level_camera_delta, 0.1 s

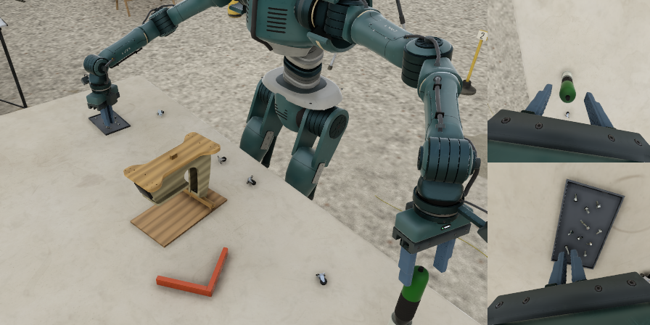R -476 766 1278, 0 100 0, 40 0 92, 10. L 297 559 454, 6 99 -13, -92 0 -38, 62. Base. Camera 800, 0 60 80, 100 0 0

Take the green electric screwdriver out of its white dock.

R500500500 L500533499500500500500
